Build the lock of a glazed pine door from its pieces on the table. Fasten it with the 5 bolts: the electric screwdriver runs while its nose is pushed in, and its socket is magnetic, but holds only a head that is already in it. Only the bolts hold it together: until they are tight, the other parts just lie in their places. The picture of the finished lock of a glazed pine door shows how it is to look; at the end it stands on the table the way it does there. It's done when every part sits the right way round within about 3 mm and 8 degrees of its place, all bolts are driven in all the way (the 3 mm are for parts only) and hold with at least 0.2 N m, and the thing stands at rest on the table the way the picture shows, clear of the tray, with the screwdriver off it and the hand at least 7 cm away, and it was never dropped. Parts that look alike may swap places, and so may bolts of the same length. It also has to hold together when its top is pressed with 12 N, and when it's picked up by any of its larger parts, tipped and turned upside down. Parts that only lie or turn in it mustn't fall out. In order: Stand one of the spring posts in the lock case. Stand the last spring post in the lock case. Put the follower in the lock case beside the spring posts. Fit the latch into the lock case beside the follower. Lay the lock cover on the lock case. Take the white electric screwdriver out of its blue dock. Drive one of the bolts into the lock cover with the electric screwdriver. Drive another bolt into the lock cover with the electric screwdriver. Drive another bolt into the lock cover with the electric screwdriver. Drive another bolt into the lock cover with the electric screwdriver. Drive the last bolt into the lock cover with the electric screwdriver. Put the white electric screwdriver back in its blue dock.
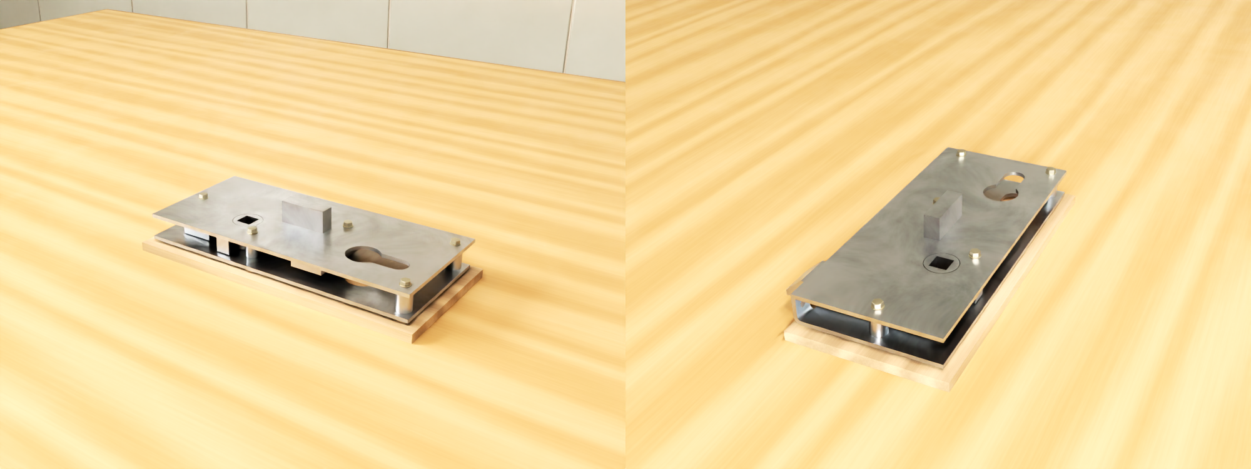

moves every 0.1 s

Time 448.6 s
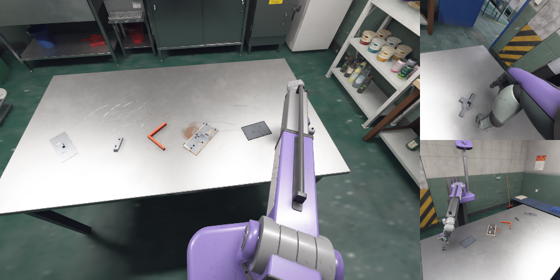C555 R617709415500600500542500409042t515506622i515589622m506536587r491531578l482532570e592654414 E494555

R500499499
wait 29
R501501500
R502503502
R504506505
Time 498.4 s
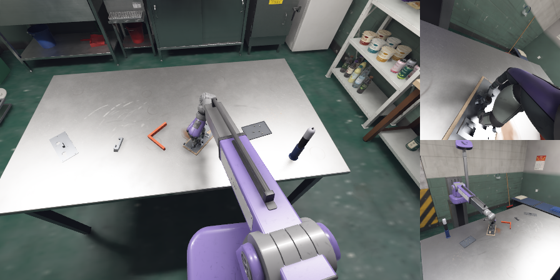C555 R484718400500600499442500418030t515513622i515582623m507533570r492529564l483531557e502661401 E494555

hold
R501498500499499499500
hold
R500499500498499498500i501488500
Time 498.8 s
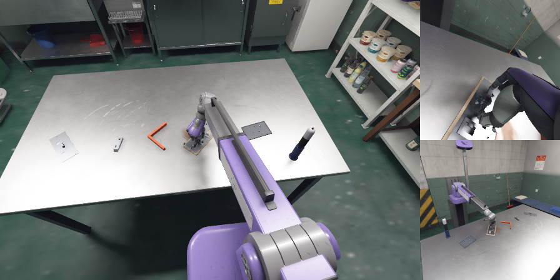C555 R484718400501600498443499418030t515512622i515581623m507533570r492529564l483531557e502661401 E494555

R499499499497500498500
R499499500497500497500
R500499499497500498500
R501500499498499498500
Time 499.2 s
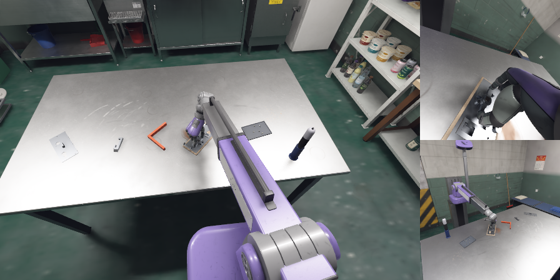C555 R483718399504600494443498418030t514512622i515581623m507533570r492529564l483531557e500661403 E494555

Ri501489500
hold
R502500499
R502501499
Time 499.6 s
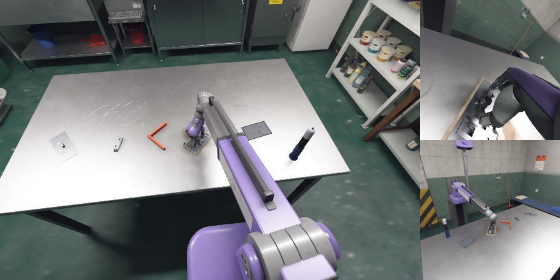C555 R483718399505600494444498417030t514512622i515581623m507533570r492529564l483531557e499661404 E494555

Rt501509499
R501501499
R501502499t502508499
hold
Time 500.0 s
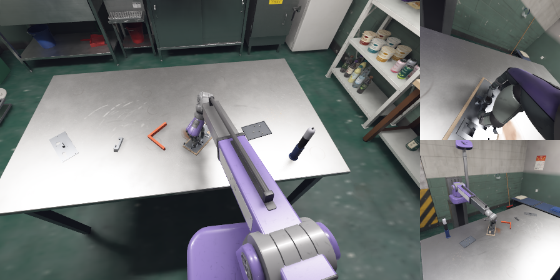C555 R483718399505600494444498417030t514512622i515581623m507533570r492529564l483531557e499662403 E494555

hold
hold
hold
hold
hold
hold
hold
Rt502508499
hold
hold
hold
hold
hold
hold
hold
hold
hold
hold
hold
hold
hold
hold
hold
hold
hold
Rt502508499
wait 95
R501500500499501500500
hold
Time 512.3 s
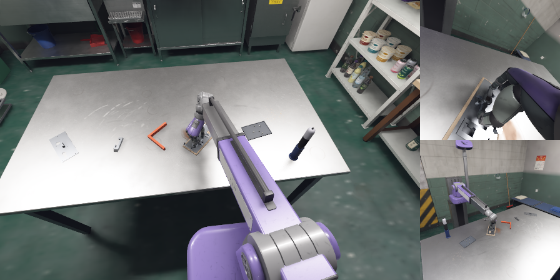C555 R483718399506600494444498417030t515512622i515581623m507533570r492529564l483531557e499662404 E494555

R501500500498501501500
R500500499498500501500
R500500499498500500500
R501500498
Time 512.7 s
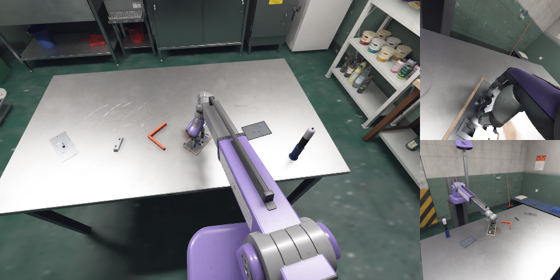C555 R483718399505600492443496418030t516512622i515581623m507533570r492529564l483531557e499662405 E494555

R501500498499501500500t499508499
hold
R501500499
hold
R501501500
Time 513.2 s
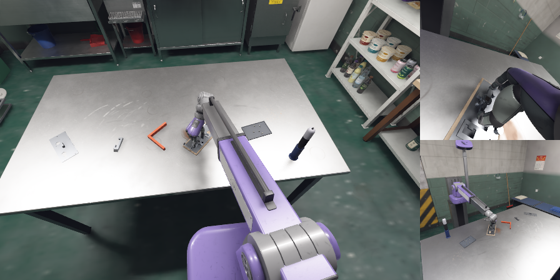C555 R483718399505599491443496418031t515512622i515581623m507533570r492529564l483531557e499662404 E494555

Rt501509499
R501502500
hold
hold
hold
hold
hold
Rt500508499
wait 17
Rt499508499
hold
hold
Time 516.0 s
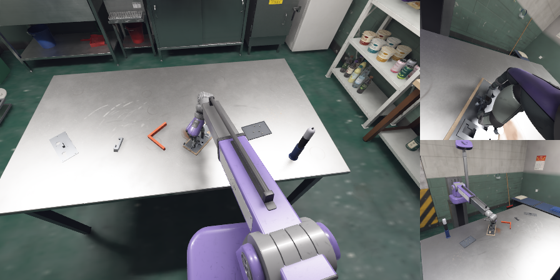C555 R483718399505599492443496418030t515512622i515581623m507533570r492529564l483531557e499663405 E494555

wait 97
R501501500
R501500500
hold
R501499499t500507500i501491500
R500499499t500503500i500497500
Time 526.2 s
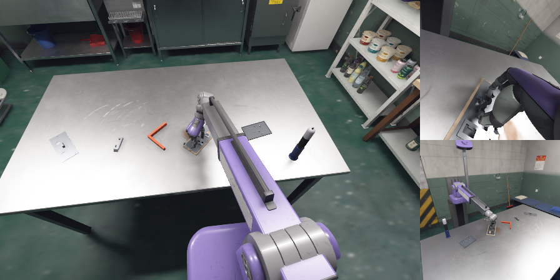C555 R483718399505599491443496418031t515511622i515581623m507533570r492529564l483531557e500662405 E494555

Rt500499500i500501500r500500501
R500500500r500499500
Rt500499500i500501500r500500499
Rt500499500i500501500r500500499
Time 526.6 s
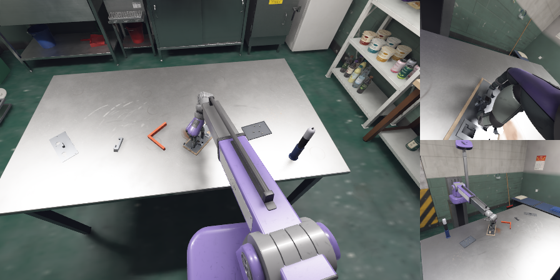C555 R483718399505599491443496418033t515511622i515583623m507533570r492529564l483531557e499663405 E494555

Rt500497500i500502500
Rt500496500i500503500
Rt500495500i500501500
hold
hold
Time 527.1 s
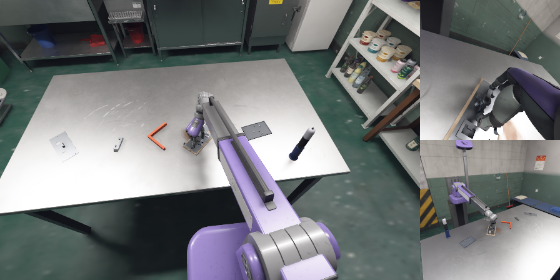C555 R483718399505599491443496418037t515507622i515585623m507533570r493529564l483531557e499663405 E494555

Rt499497500
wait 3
R501498500
R501496500
R500490500t500499500m500500501r500500501
R499485500t500501500i500502500m500501508r499501505l499501504
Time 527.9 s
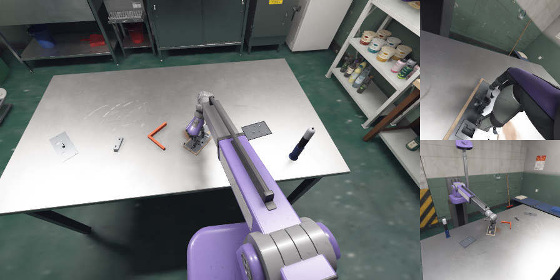C555 R483717399505599491443495418039t515505622i515585623m507533570r493529565l483531557e499661405 E494555

R497480500m500502509r499501506l500500508
R496477500t500502500i500502500m499502509l500500510
R496479500m499502508r500500506l500500506
R496484500i500501500m499502507r500500505l499501504
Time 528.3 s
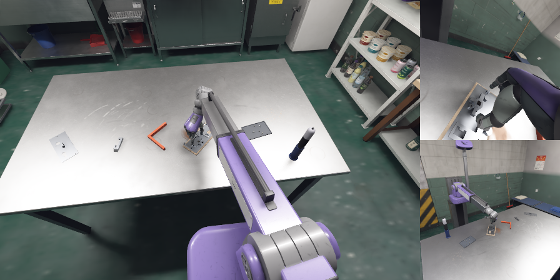C555 R482709399505599491443495418039t515507622i515587623m506535581r492530573l482531565e498655405 E494555

R497491501m500501505r500501503l500502504
R499495500m500501503r500501502l500501502
Rr500501502l500501502
Rm500501501
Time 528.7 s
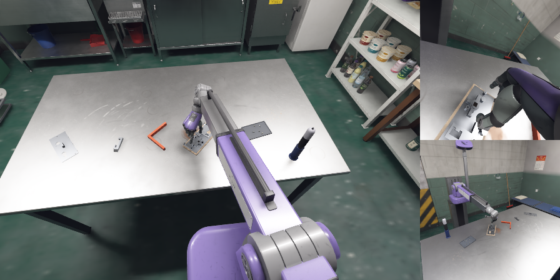C555 R481707400505599491443495418040t515507622i515588622m506536586r492531577l482533569e497653405 E494555

Rl500500503
Rm500500501
Rl500500501
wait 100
B500502500
B500510500
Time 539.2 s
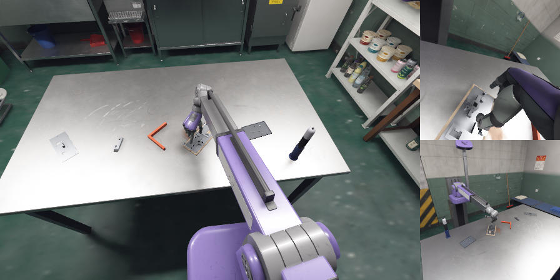C555 R480707400505599491443495418040t515507622i515588622m506536587r492531578l482533570e497653405 E494555

B500522500
B500535500
B500546500
B500555500
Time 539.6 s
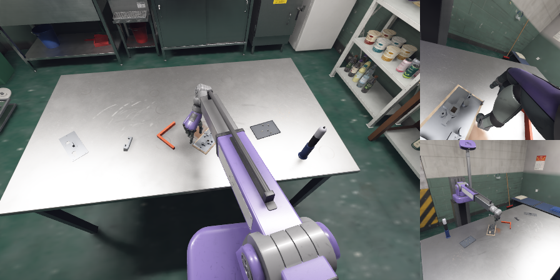C556 R480707398505599491441495419040t515507622i515588622m506536587r492531578l482533570e499654403 E494555

B501562500
B501567500
B500569500
B500569500
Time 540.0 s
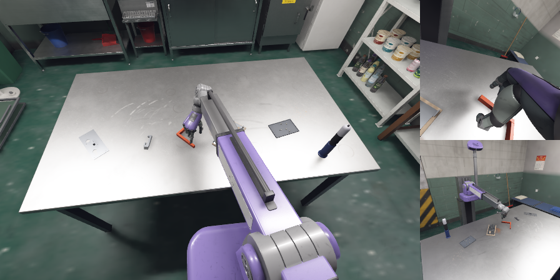C555 R483704397505599491442495418040t515507622i515588622m506536587r492531578l482533570e503650402 E494555

B500565501
B500559501
R502499500 B500552500
B500542500
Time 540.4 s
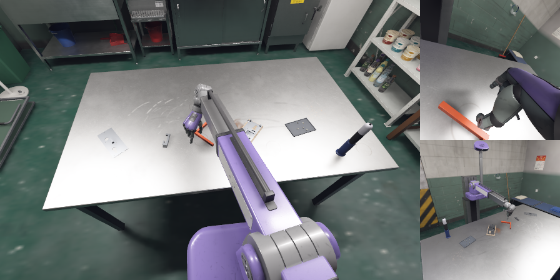C555 R480706398505599491443495418040t515507622i515588622m506536587r492531578l482533570e499652403 E494555

B500531500
B500517500
hold
hold
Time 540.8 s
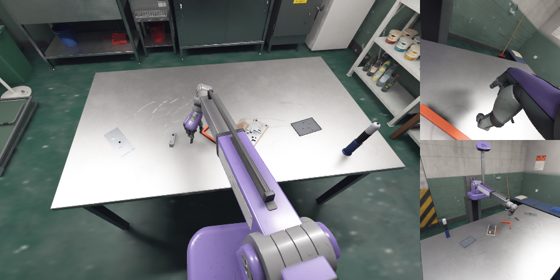C554 R486709402505599491442495419040t515507622i515588622m506536587r492531578l482533570e503655407 E494555

hold
hold
hold
hold
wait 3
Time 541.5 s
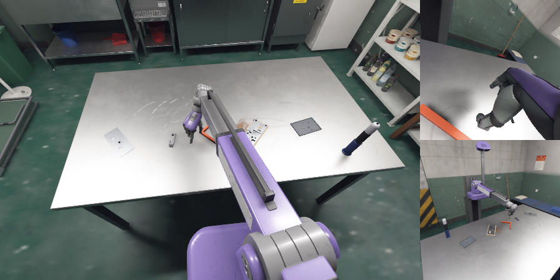C555 R483705400505599491442495419040t515507622i515588622m506536587r492531578l482533570e499651405 E494555

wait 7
R500499500500501500500t500502500i500497500
R500499501500503500500t500504500i500495500
R498498504500506500500t501507500i500493500
R497498507501511501500t500509500i499492500
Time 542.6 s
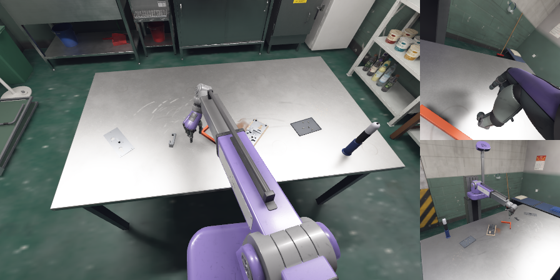C555 R482705401505599490439495421034t515511622i515583623m506536587r492531578l482533570e500651406 E494555

R495497510501515501500t500508500i500491500
R494497513501519501500t500506500
R492496517501520500500t500505500
R490497522501521500500t500497500i500496500m500500499l501500500
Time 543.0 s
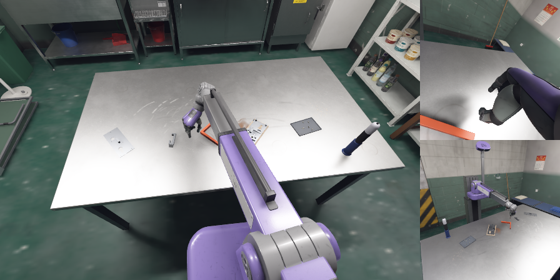C555 R479704406503599490423496436021t515519622i515575623m506536587r492531578l482533570e503650407 E494555

R489497524501521501500t500501499i500491500m500499496r500499497l501499497
R488498525501522501500t501503499i501490500m500498496r500499496l502499496
R488497523501522501500t501507498i501493499m500498496r500499496
R489497520501522501500t500501500i500507500m500501503r499501502l500501502
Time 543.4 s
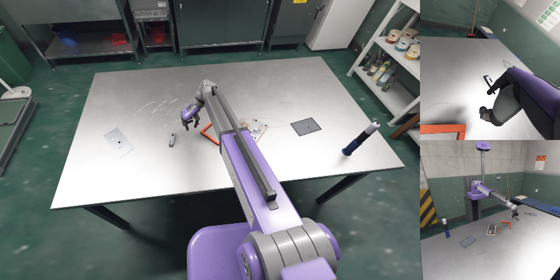C555 R474703415500599490408496460013t516522621i516565623m506534583r492530575l483532566e504650410 E494555

R491497515502522501500i499509500l499500502
R492498508502522500500t499498501m500501503l500501502
R494498498502521500500m500501501l500500502
R496498487502521500500
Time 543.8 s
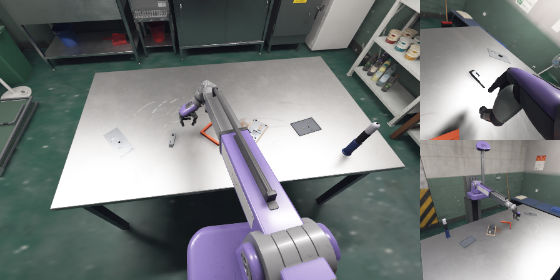C555 R471703419498600491401497487019t515521622i515573623m506536586r491531578l482532569e504649406 E494555

R500498475502521501500
R504498463502521500500
R507497454501521500500l500501501
R510496450501521500500
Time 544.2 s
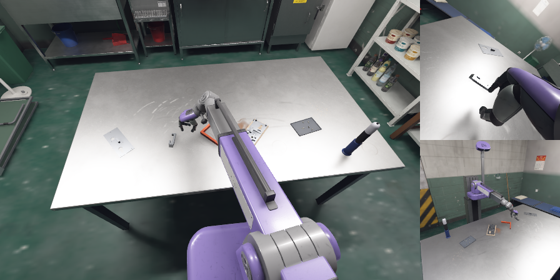C555 R471703407496600494401497515019t515521622i515574623m506537587r491531578l482532570e507648386 E494555

R510496452501521500500
R509498459501521500500
R505498469501521500500
R501498480501521500500
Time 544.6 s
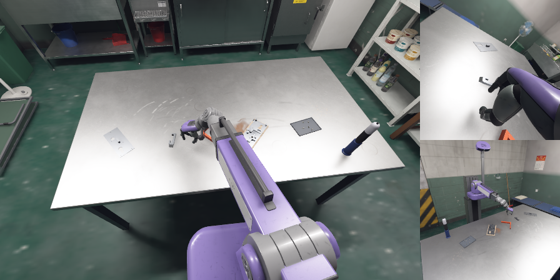C555 R474702392495600496409497541019t515521622i515574623m506537587r491531578l482533570e510646362 E494555

R496498488501521500500
R494499494501521500500
R493500497501521500500
R493500498500521500500
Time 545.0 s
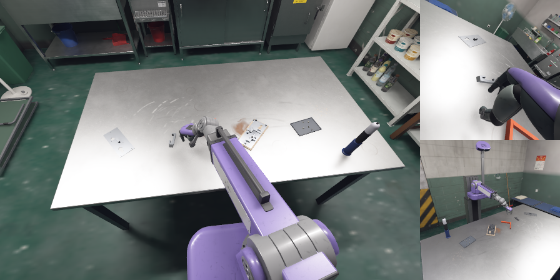C555 R472702389494600498424497565019t515521622i515574623m506537587r491531578l482533570e507646352 E494555

R493499499500521500500
R493499498501521500500
R493500498501521500500
R493501499501521500500
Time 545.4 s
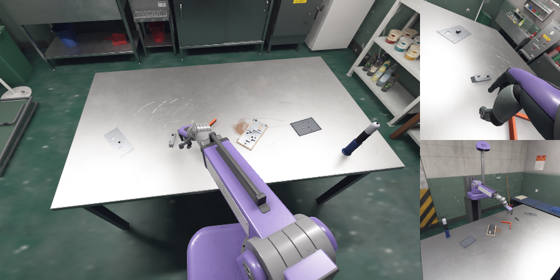C555 R469703388494600499444498583019t515521622i515574623m506537587r491531578l482533570e501646346 E494555

R493501500500521500500
R493501500500521500500
R492501499500522500500
R492500500501522500500
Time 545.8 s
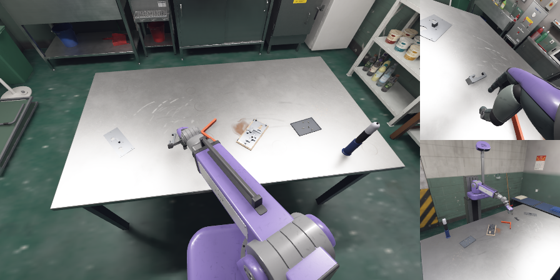C555 R466704389495600500469498595019t515521622i515574623m506537587r491531578l482533570e493647342 E494555

R491499501501521500500
R491499502500521500500
R491499503500521500500
R492500503500522500500
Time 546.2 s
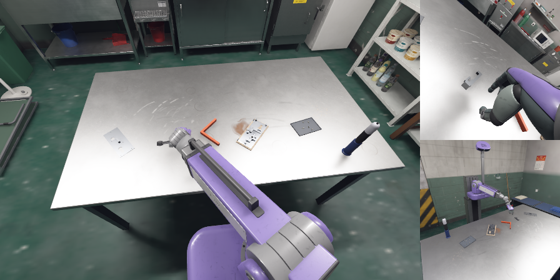C555 R463704390496600502497498600019t515521622i515574623m506537587r491531578l482533570e484647341 E494555

R493499504500522500500
R493498504500522500500
R493498505500521500500
R492499504500521500500
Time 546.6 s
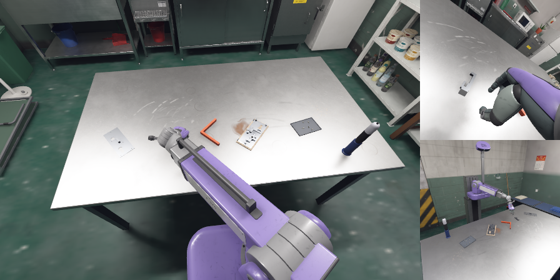C555 R460704391497600503525498597019t515521622i515574623m506537587r491531578l482533570e474647342 E494555

R492501505500521500500
R492501505500521500500
R493501506500521500500
R493500506499522500500
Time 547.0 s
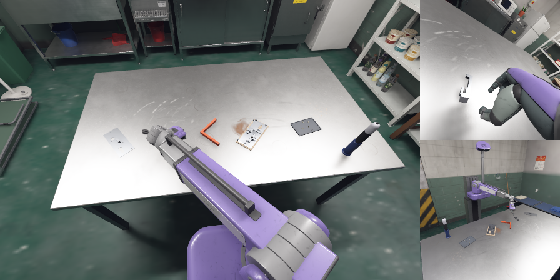C555 R457704393498600503550498586019t515521622i515574623m506537587r491531578l482533570e464648347 E494555

R494500507499522500500
R494500508499521500500
R495501508500521500500
R494501507499521500500
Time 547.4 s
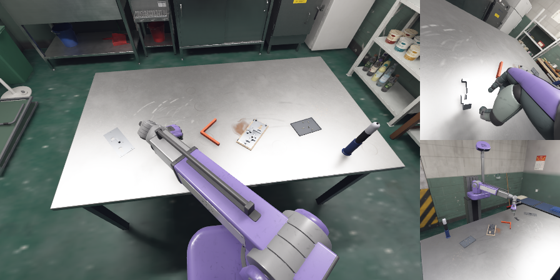C555 R455705396499600503572499569019t515521622i515574623m506537587r491531578l482533570e454649354 E494555

R494501508499521500500
R495501508499521500500
R495501509500521500500
R496501508500522500500
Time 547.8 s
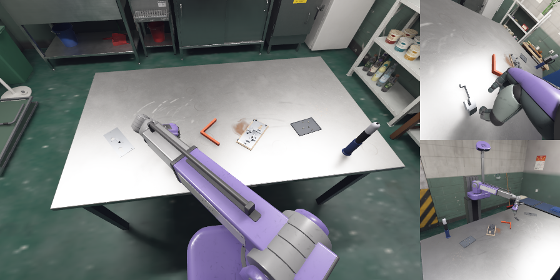C554 R455710401500600503589499546019t515521622i515574623m506537587r491531578l482533570e449654364 E494555

R496501509499522500500
R497501509499522500500
R498501509499521501500
R499502508499521501500
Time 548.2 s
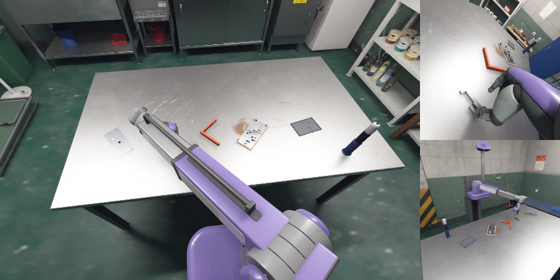C554 R453710404500600502598499519019t515521622i515574623m506537587r491531578l482533570e443655375 E494555

R499502507499520501500
R500502506499518500500
R500501505500515500500
R501501504500510500500
